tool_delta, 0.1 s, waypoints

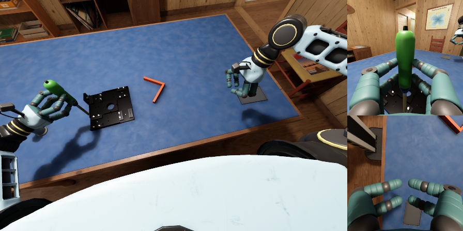R 225 418 311, -25 97 -8, -33 0 95, 9, tips 19 -13 109, 19 13 109, -19 13 109, -19 -13 109. L -396 404 273, 62 0 78, 78 0 -62, 22, tips 18 19 130, 19 -19 130, -19 -19 131, -19 19 131. Base. Camera 1369, 0 90 44, 100 0 0

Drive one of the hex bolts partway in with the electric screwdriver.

R500500500500500500499t500500500i500499500m500500500r500500500 L482499503501499500486t500475489i500541471m500542471r500459474 B500499500
